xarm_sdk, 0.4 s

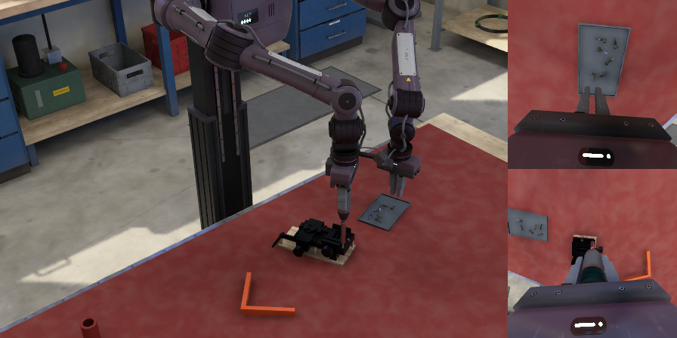R 580 -80 204, 0 1 -100, 57 -82 -1, 34. L 498 200 56, 0 0 -100, -95 -31 0, 10. Base. Camera 1619 -1061 1263, -68 47 -56, 59 80 -5
right.set_servo_cartesian([580.3, -79.9, 204.5, -179.6, -0.3, 35.0])
right.set_gripper_position(261)
left.set_servo_cartesian([498.2, 200.3, 56.4, 180.0, 0.1, -72.2])
left.set_gripper_position(73)
base.move(0.0, 0.0, 0.0)

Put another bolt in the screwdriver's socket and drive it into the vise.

right.set_servo_cartesian([581.0, -80.4, 198.8, -179.8, -0.3, 35.1])
right.set_gripper_position(0)
left.set_servo_cartesian([498.0, 200.4, 56.4, 180.0, 0.1, -72.1])
left.set_gripper_position(75)
base.move(0.0, -0.1, 0.0)
